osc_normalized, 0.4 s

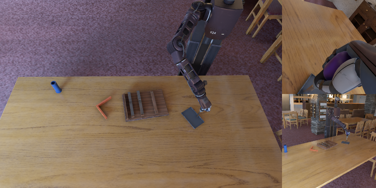R 546 3 154, -12 9 -99, 64 77 0, 22, tips 13 21 104, 19 53 104, 5 57 105, -8 36 47, -18 35 43. Base. Camera 1162 -314 1180, -52 -9 -85, -21 98 2

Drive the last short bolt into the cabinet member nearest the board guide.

[0.079, 0.104, -0.001, 0.001, 0.008, -0.349, 0.83, 0.000, 0.000, 0.000, 0.000, 0.000, 0.000, 0.000, 0.000, 0.000, 0.000, 0.000, 0.000, 0.000, 0.000, 0.000, 0.000, 0.000, 0.000]
